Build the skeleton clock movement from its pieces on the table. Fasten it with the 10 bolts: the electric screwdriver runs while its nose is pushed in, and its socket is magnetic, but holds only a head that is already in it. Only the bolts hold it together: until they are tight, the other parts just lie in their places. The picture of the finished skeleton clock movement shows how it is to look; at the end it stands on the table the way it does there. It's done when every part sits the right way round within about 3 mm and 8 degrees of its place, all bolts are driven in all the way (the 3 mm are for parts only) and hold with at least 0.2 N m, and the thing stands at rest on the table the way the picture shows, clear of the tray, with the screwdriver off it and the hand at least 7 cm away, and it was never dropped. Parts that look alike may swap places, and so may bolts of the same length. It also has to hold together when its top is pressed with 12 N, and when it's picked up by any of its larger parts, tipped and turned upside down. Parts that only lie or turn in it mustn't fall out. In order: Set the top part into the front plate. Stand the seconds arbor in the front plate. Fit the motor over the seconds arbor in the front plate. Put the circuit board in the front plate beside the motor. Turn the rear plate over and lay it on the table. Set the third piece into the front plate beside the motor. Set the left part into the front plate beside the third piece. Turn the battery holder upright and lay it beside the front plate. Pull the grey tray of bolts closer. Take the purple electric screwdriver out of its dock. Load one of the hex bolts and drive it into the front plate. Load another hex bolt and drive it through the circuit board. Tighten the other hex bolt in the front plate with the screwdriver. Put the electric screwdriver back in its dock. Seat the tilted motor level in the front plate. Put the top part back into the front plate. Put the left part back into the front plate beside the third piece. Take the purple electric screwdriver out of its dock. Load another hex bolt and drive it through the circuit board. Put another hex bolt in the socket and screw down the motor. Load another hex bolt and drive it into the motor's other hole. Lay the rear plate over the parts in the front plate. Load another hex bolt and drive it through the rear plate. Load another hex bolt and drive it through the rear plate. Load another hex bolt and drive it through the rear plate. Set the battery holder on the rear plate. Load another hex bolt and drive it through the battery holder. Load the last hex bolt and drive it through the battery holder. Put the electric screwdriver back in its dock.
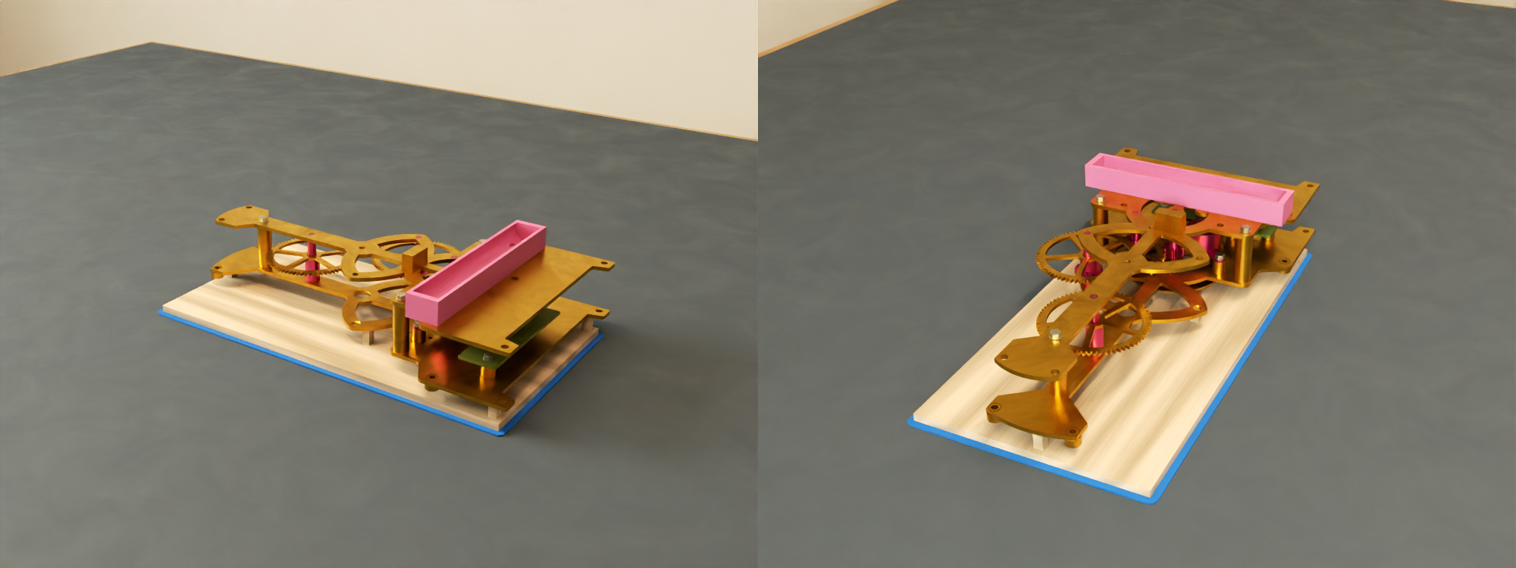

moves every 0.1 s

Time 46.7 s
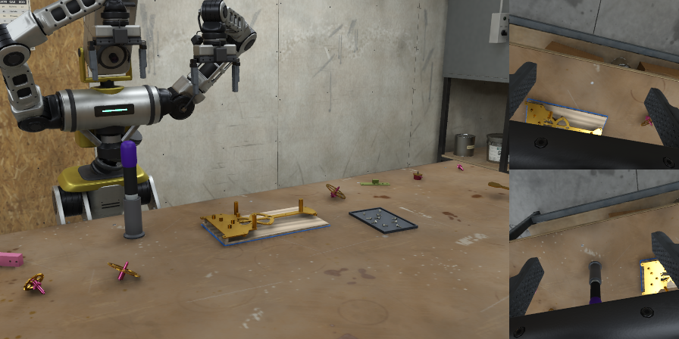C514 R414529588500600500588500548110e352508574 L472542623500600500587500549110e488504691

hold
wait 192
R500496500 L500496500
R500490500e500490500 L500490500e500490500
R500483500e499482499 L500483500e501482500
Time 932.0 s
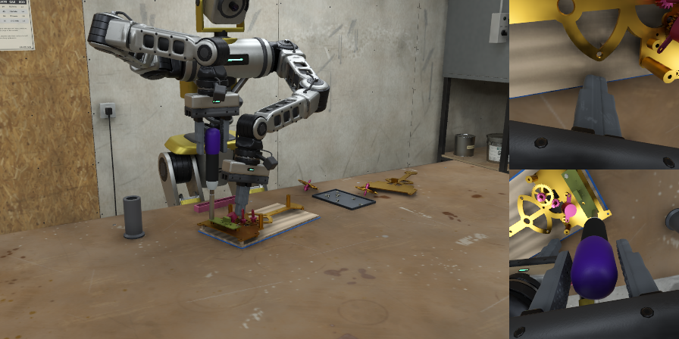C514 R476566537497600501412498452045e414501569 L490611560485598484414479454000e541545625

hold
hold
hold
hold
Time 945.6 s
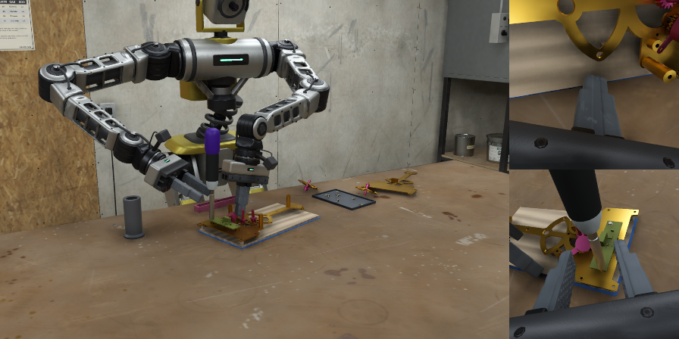C514 R472591538584545471467500405040e373532589 L490611560485598484414479454000e541545625

hold
hold
hold
hold
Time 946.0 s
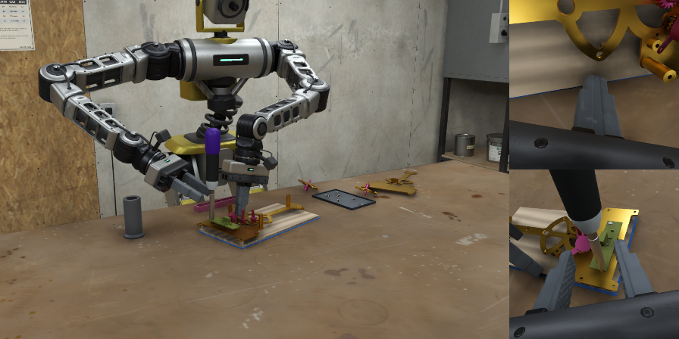C514 R472591538584545471467500405040e373532589 L490611560485598484414479454000e541545625

hold
hold
hold
hold
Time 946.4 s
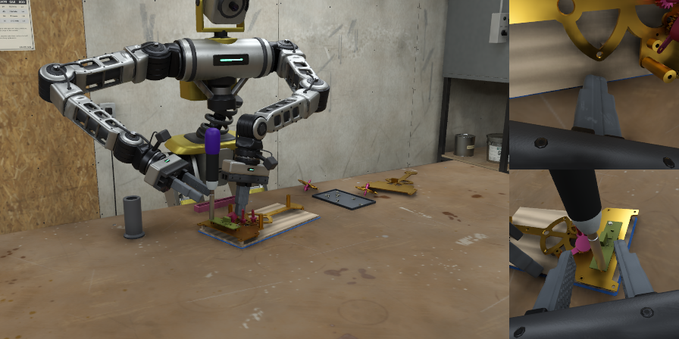C514 R472591538584545471467500405040e373532589 L490611560485598484414479454000e541545625

hold
hold
hold
hold
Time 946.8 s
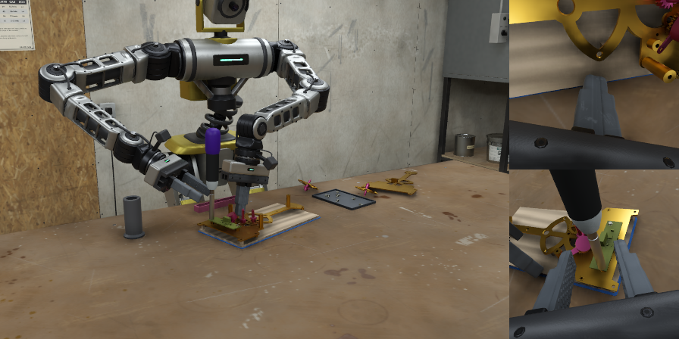C514 R472591538584545471467500405040e373532589 L490611560485598484414479454000e541545625

hold
hold
hold
hold
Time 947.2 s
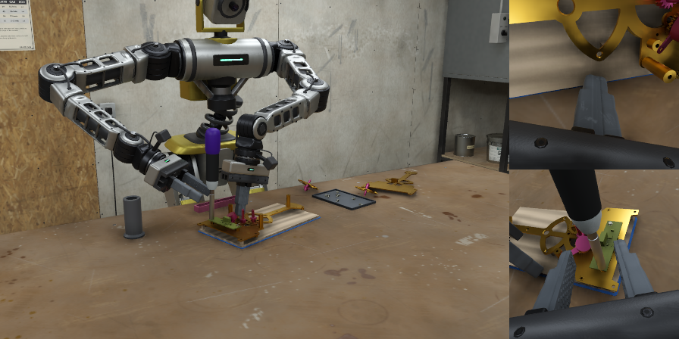C514 R472591538584545471467500405040e373532589 L490611560485598484414479454000e541545625

hold
hold
hold
hold
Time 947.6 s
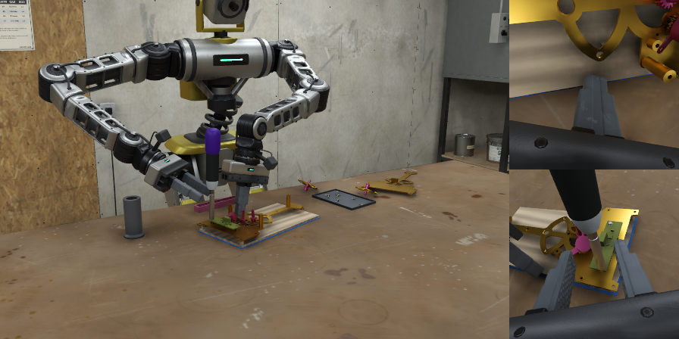C514 R472591538584545471467500405040e373532589 L490611560485598484414479454000e541545625

hold
hold
hold
hold
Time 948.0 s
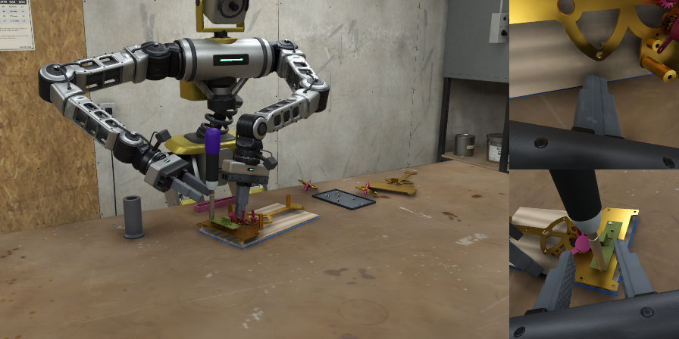C514 R472591538584545471467500405040e373532589 L490611560485598484414479454000e541545625

hold
hold
hold
hold
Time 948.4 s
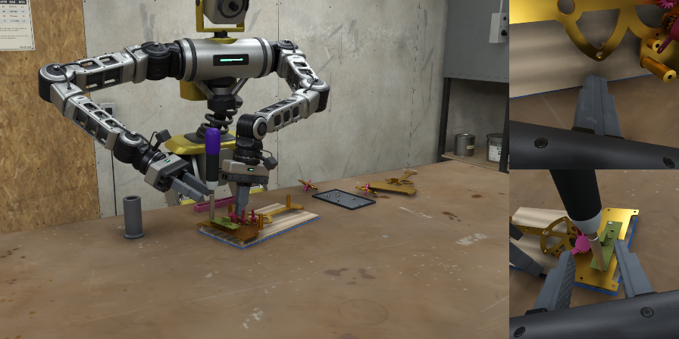C514 R472591538584545471467500405040e373532589 L490611560485598484414479454000e541545625

hold
hold
hold
hold
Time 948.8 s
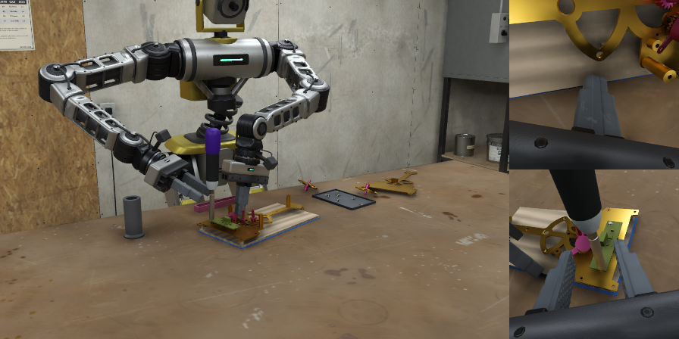C514 R472591538584545471467500405040e373532589 L490611560485598484414479454000e541545625

hold
R502502497500500500484
R507505495
R511507494
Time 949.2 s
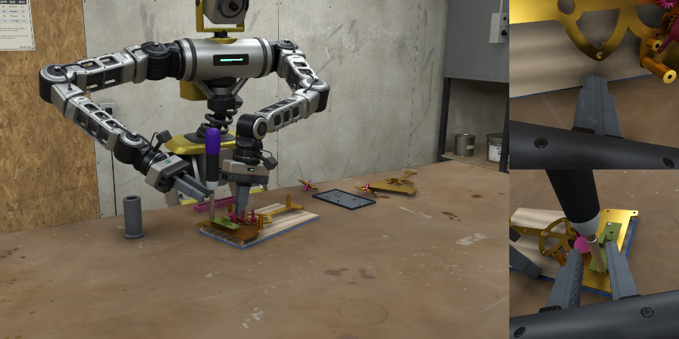C514 R473592537584545471467500405024e374533588 L490611560485598484414479454000e541545625

R512508495
R511507495
R509506496
R506504498
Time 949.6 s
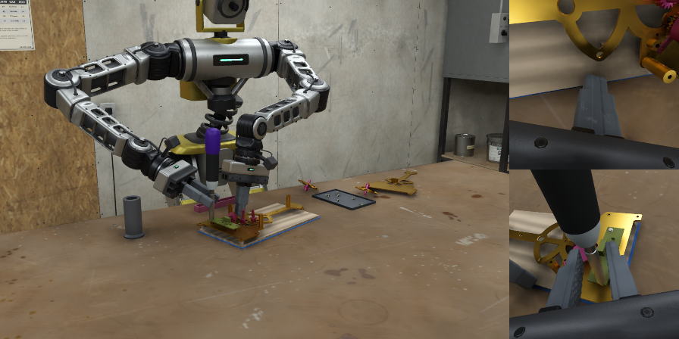C514 R478595536584545471468500405024e378536585 L490611560485598484414479454000e541545625

hold
hold
R500501499500500500476
hold
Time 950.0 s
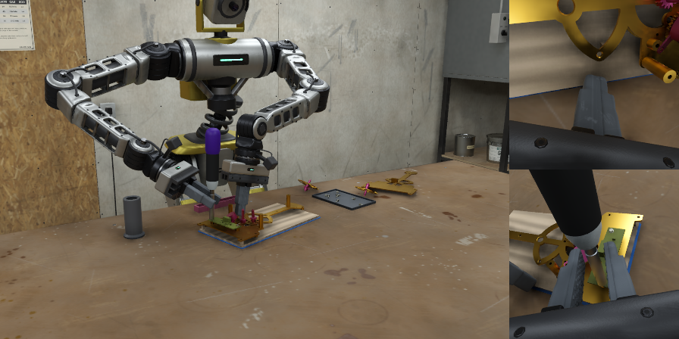C514 R478595536584545471467500405011e378536585 L490611560485598484414479454000e541545625

hold
hold
hold
hold
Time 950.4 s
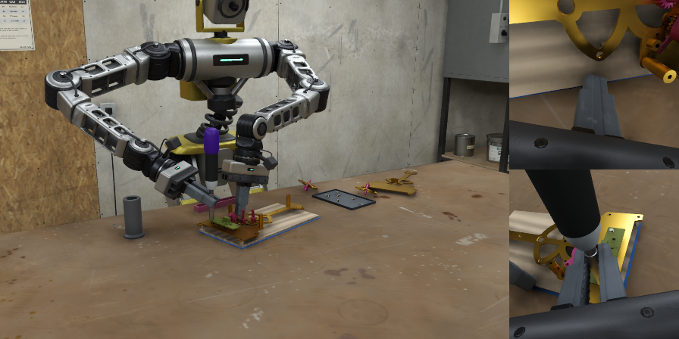C514 R478595536584545471467500405010e378536585 L490611560485598484414479454000e541545625

hold
hold
hold
hold
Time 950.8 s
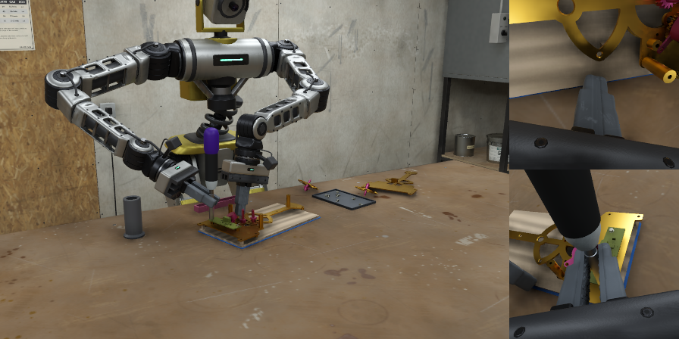C514 R478595536584546471468500405010e378535585 L490611560485598484414479454000e541545625

hold
hold
hold
hold
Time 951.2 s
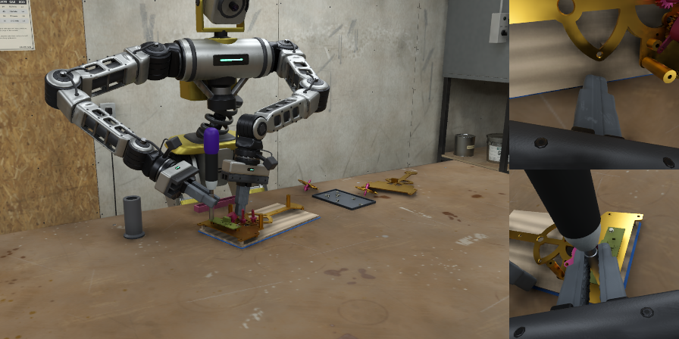C514 R478595536584546471467500405010e378536585 L490611560485598484414479454000e541545625

hold
hold
hold
R501501499500499500500
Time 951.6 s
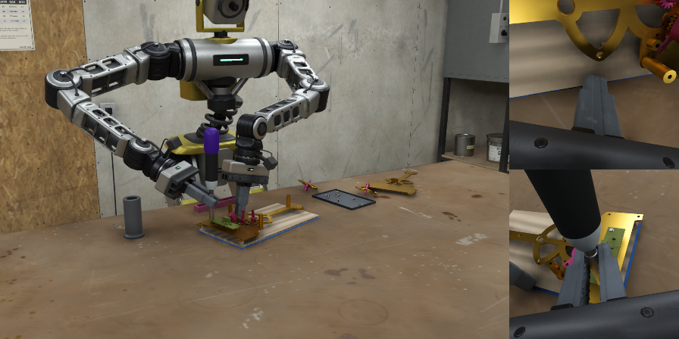C514 R478595536584546471467500405010e378536585 L490611560485598484414479454000e541545625

R501501500500488500500
R501501501499475499500
R501501502499465500500
R501501502499461500500
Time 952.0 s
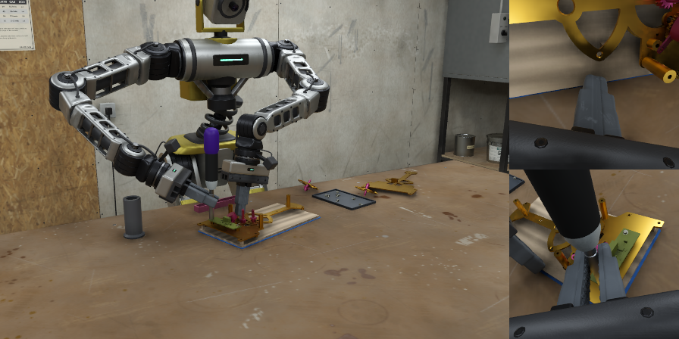C514 R478595537589545501500501400010e384537581 L490611560485598484414479454000e541545625

R500501502499463500500
R500501501498468500500e547507478
R500502501497471500500
R500501501498476500500
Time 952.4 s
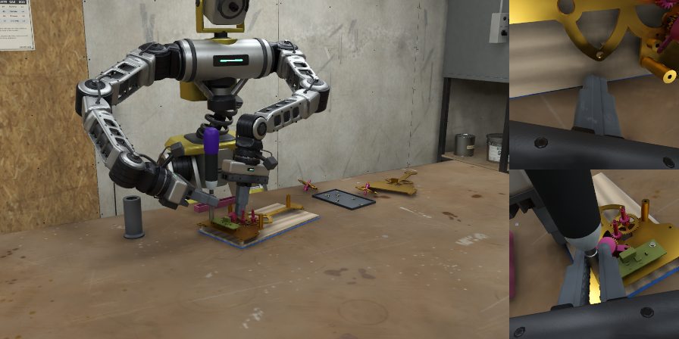C514 R478595538578545544549501413010e404541572 L490611560485598484414479454000e541545625

R500501500498487500500
R501501499498496499500
R501501499
hold
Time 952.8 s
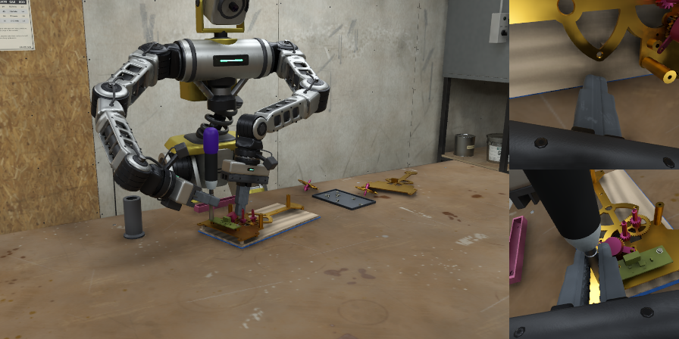C514 R477595538572545552558501419010e412542570 L490611560485598484414479454000e541545625

hold
hold
hold
hold
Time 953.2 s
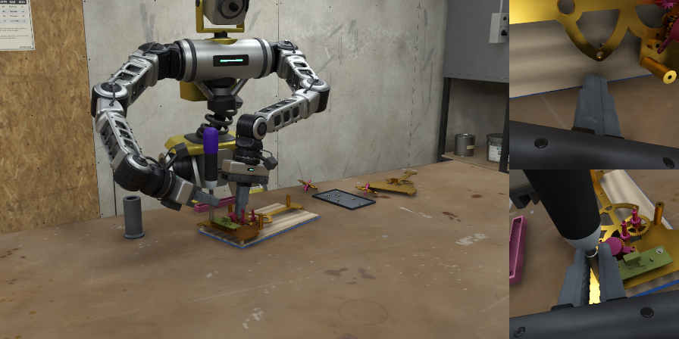C514 R477595538572545552558501419010e411542570 L490611560485598484414479454000e541545625

hold
hold
hold
hold
